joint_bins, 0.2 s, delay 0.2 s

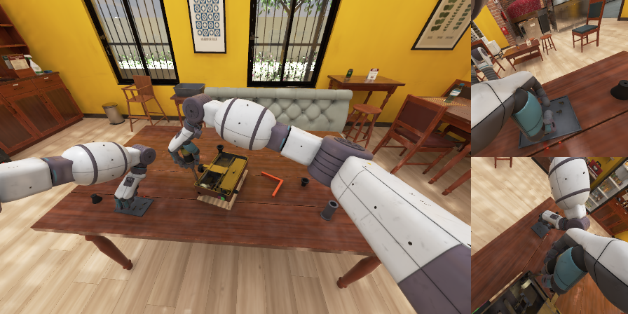R joints 103 11 -75 82 81 -74 -25, 731 196 229, 9 -18 -98, 0 98 -18, 22, tips 21 31 152, 33 75 154, 8 73 154. L joints 104 49 -105 72 90 -105 -156, 673 507 28, 2 26 -97, 100 -9 0, 1, tips 24 -42 134, 27 -74 136, 9 -54 92. Torso joints 454. Base. Head 0 38. Camera 216 0 664, 79 0 -62, 0 -100 0

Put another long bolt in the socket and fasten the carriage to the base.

127 129 129 129 128 129 127 16 128 128 128 128 128 128 128 128 128 128 128 128 128 128 128 128 4 128 128 128 128 128 128 128 128 128 128 128 128 128 128 128
